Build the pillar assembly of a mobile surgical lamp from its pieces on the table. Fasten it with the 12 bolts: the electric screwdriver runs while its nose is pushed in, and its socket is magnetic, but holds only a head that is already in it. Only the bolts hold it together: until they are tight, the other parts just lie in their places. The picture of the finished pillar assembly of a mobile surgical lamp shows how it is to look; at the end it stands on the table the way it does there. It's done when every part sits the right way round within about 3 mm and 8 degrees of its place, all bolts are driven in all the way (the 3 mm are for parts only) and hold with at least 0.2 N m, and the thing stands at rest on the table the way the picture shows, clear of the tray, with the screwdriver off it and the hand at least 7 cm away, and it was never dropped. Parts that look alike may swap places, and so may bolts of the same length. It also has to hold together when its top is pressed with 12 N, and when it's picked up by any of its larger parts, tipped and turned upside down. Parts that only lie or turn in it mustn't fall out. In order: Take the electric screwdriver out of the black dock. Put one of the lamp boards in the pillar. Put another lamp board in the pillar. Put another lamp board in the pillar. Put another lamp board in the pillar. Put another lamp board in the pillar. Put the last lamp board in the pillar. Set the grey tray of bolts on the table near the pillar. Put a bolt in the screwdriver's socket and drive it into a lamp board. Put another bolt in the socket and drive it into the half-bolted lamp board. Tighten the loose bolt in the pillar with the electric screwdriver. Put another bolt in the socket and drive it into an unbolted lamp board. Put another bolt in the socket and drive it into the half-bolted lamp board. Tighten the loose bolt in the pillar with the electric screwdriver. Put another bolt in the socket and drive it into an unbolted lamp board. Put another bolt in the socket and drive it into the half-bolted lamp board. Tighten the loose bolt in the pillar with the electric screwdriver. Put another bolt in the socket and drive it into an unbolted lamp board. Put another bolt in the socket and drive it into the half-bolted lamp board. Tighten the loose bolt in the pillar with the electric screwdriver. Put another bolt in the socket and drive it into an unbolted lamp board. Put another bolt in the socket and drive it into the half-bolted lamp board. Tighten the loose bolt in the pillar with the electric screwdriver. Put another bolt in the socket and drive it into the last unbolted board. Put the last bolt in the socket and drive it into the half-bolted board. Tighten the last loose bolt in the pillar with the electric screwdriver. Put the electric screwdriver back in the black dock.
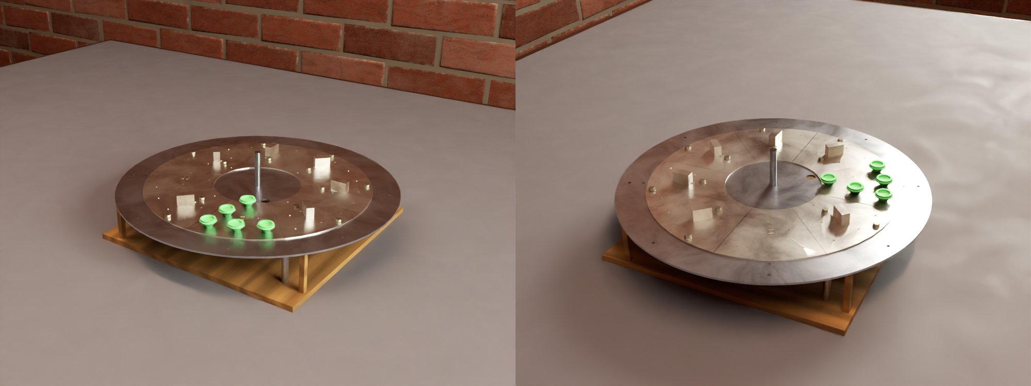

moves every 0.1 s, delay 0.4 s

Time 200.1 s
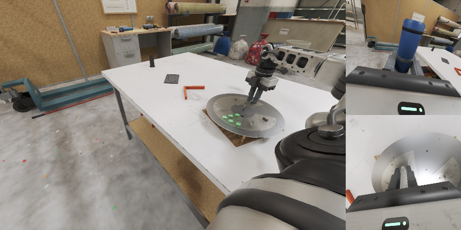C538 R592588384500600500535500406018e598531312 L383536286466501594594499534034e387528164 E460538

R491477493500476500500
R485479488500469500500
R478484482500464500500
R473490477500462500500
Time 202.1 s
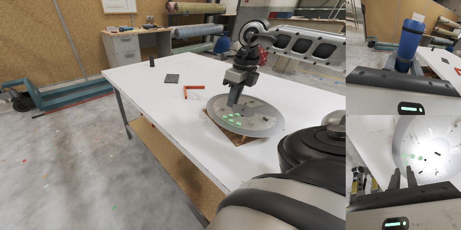C538 R552570350501600500579499562018e605524301 L383535286466501594594499534034e387528164 E460538

B494500500
B487500500
B479500499
L501499500 B471500499
R501500499 B463500499
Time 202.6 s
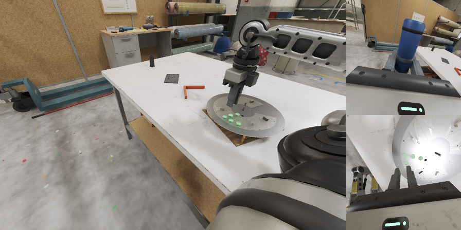C538 R553570350500600500579500561018e605524301 L383536286466501594594499534034e387528163 E460538

B456500499
B450500499
L501499500 B445500499
R501499500 B440500498
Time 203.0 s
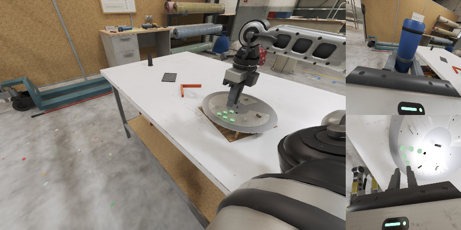C538 R553570350500600500579500561018e606524299 L383536286466501594594499534034e389527162 E460538

L501499500 B436500498
B433500498
B430500498
B428500498
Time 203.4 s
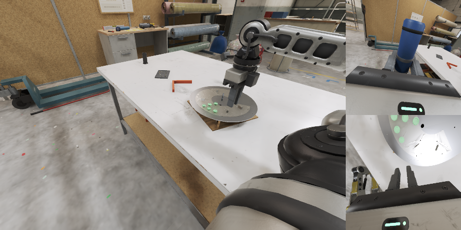C538 R553570350500600500579500561018e607524298 L383536286466501594594499534034e389527162 E460538

B427500498
B428501498
B429501498
B430500498
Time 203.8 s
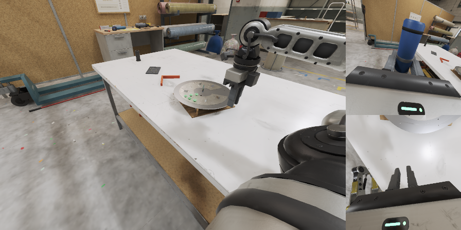C538 R553570350500600500579500561018e607524298 L383536286466501594594499534034e389527161 E460538

B433500498
R501501500 B436500499
B441500499
R500500500 B446500499
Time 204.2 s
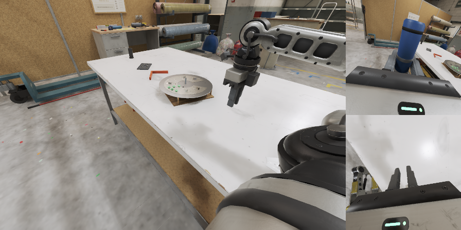C538 R553570350500600500579500561018e607524298 L383536286466501594594499534034e389527162 E460538

B452500498
B458500499
B465500499
B472500499
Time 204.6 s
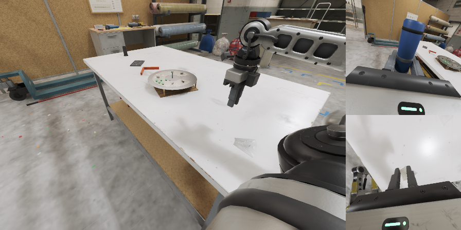C538 R553570350500600500579500561018e606524299 L383535286466500594594499534034e388527163 E460538

B480500499
R499500501 B488500500
R498500501 L499500499
hold
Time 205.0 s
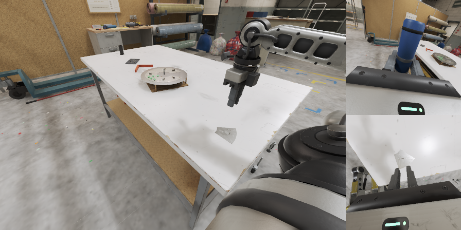C538 R553570350500600500579500561018e605524300 L383535286466500594594499534034e388527164 E460538

hold
hold
hold
hold
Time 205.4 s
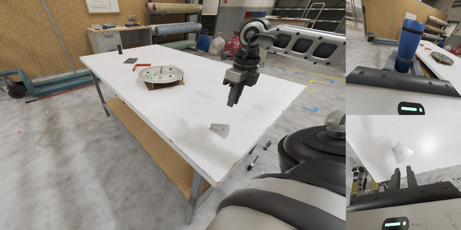C538 R553570350500600500579500561018e604524302 L383535286466501594594499534034e387528164 E460538

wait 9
R500502500
R499507500
R498514501
R497522501
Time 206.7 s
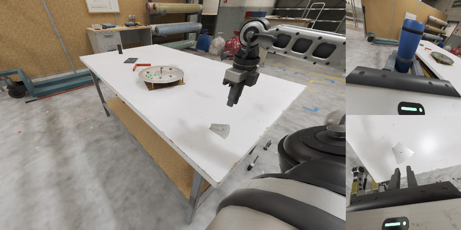C538 R553570350500600500579500561018e605524301 L383536286466501594594499534034e387528164 E460538

R497530501
R496537502
R496538503
R497536503
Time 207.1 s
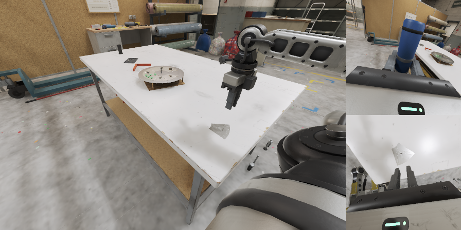C538 R552575351500600500579500561018e604524302 L383536286466501594594499534034e387528164 E460538

R499530501
R499525500
R499519500
R500513499
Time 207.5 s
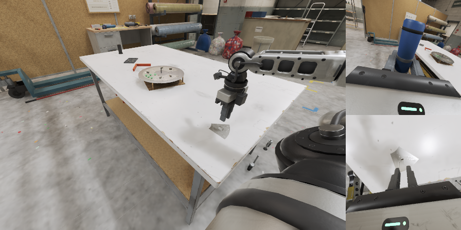C538 R550591352501600500579500561018e603525304 L383536286466501594594499534034e387528164 E460538

R500508499
R500504500
hold
R500500500
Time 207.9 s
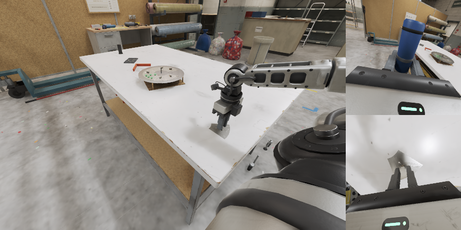C538 R550600352500600500579500561018e602526306 L383536286466501594594499534034e387528164 E460538

R500500499500500500482
hold
hold
R500500500
